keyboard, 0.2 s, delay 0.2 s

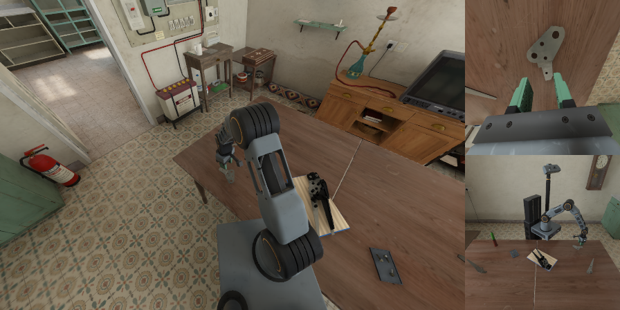R -35 694 490, 2 100 -1, -56 0 -83, 39. Base. Camera 779, 0 78 62, 100 0 0

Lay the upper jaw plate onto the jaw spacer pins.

> a3 f12 w1
